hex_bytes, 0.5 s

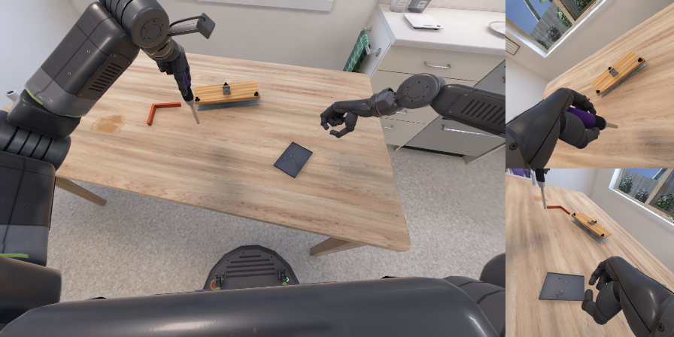R 242 401 387, -27 95 -15, -54 -2 84, 2, tips 17 35 106, 18 59 107, 6 43 74, -10 40 66, -22 39 60. L -191 284 452, -6 100 3, 17 4 -99, 22, tips 15 -26 124, 24 -64 125, 6 -64 125, -10 -43 56, -22 -42 51. Base. Head -3 53. Camera 555, 0 85 53, 100 0 0

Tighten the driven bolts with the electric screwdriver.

800800800800800800FCB8008008008008008008008008008008008008008008007A28397D27417EE817EB9800800800800800800800800800800800800800800800800800800800800
